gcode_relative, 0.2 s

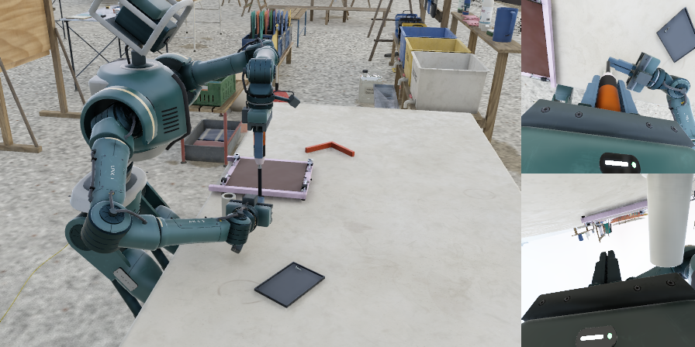R 385 -122 97, 9 99 -14, -100 9 0, 2. L 385 -112 239, 0 0 -100, 1 -100 0, 30. Base. Camera 586 -1358 738, -14 90 -41, 99 16 1

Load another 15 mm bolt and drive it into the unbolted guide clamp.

T1 G91 G1 X0.1 Y0.0 Z-0.3 A0.0 B0.0 C0.0 S15.7
T2 G91 G1 X0.0 Y0.0 Z0.6 A0.0 B0.0 C0.0 S0.0
